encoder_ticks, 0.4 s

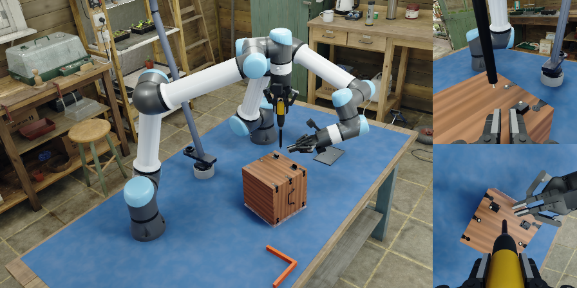R joints 40 14 59 72 90 112, 415 52 451, -1 -1 -100, 95 30 -1, 29. L joints 5 23 87 45 48 11, 447 92 257, -73 -61 -31, -61 78 -9, 8. Camera 1166 -1089 1183, -59 60 -54, 75 65 -10
2503,2207,2716,2870,3074,3326,29,2102,2309,3036,2556,2595,2178,8

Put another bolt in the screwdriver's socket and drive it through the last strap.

2523,2162,2843,2960,3073,3347,20,2040,2238,3130,2734,2703,1941,9
